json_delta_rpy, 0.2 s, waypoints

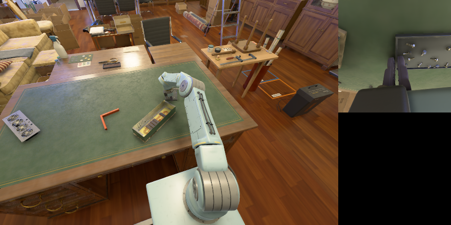R 741 -90 777, -4 -22 -98, 99 -11 -1, 6. Base. Camera 14 161 1523, 62 -20 -76, -30 -95 0

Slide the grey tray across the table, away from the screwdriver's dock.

{"arm": {"position": {"x": 3.4, "y": 24.6, "z": 2.6}, "rotation": {"roll": 0.5, "pitch": -0.2, "yaw": 1.1}, "grip": 0.00}, "base": {"forward": 0.0, "left": -0.1, "turn_left": 0.0}}
